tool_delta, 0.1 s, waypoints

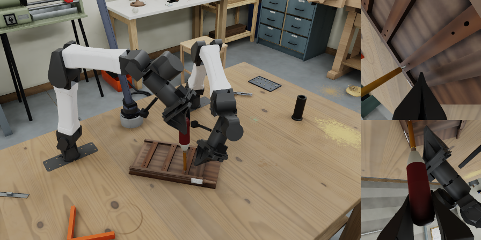R 5 563 758, 68 71 -19, 27 0 96, 35. L 44 741 789, -44 81 -39, 78 56 28, 0. Camera 782, -1 58 82, 100 2 0

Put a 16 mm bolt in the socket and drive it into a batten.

R503501503500500500495 L500500500500500500500
